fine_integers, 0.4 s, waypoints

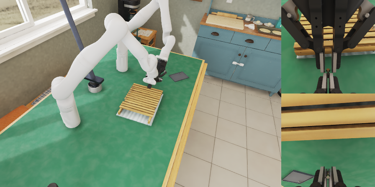R 403 206 82, 0 57 -82, -100 -1 0, 12. L 403 250 73, 0 -69 -72, -100 0 0, 2. Camera 678 -801 889, -26 69 -67, 92 40 5
40263,20599,8244,-18852,18647,5859,1172,40269,25046,7311,17770,-17724,7170,219

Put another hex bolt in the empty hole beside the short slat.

40275,20570,8251,-18675,18751,5967,680,40354,25109,7350,17771,-17724,7171,23
